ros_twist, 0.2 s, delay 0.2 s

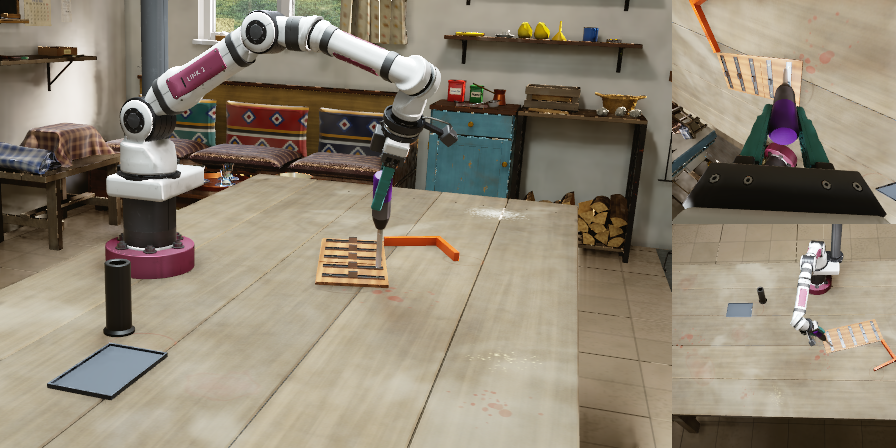R 447 11 945, -30 36 -88, 13 -90 -41, 33. Camera 752 -1339 1242, -26 93 -25, 96 28 4

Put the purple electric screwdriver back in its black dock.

twist: {linear: {x: -0.069, y: -0.090, z: 0.080}, angular: {x: -0.02, y: -0.08, z: 0.20}}
gripper: {position: 0.024}
